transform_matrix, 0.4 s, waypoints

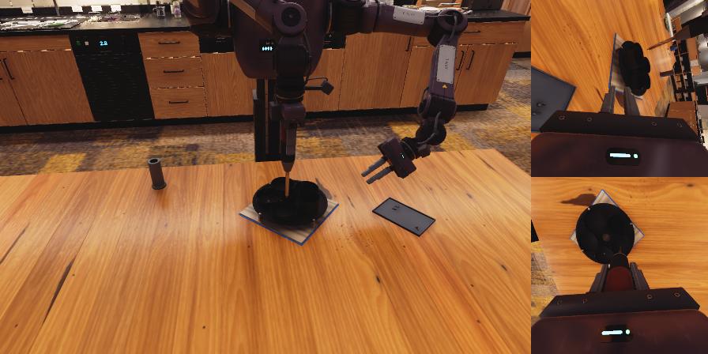R 497 -20 1008, 0 0 -100, 99 12 0, 37. L 444 224 863, 16 -83 -53, -45 -54 71, 15. Base. Camera 1251 -133 1420, -83 6 -55, 8 100 -1
right matrix: -0.118 0.993 -0.003 0.497 0.993 0.118 0.002 -0.020 0.002 -0.003 -1.000 1.008; gripper: 0.037
left matrix: 0.878 -0.450 0.162 0.444 -0.121 -0.537 -0.835 0.224 0.463 0.713 -0.526 0.863; gripper: 0.015
base: 0.000 0.000 0.000

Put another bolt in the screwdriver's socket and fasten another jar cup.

right matrix: -0.118 0.993 -0.003 0.500 0.993 0.118 0.000 -0.027 0.000 -0.003 -1.000 0.970; gripper: 0.027
left matrix: 0.983 0.109 0.146 0.464 0.182 -0.649 -0.738 0.243 0.015 0.753 -0.658 0.859
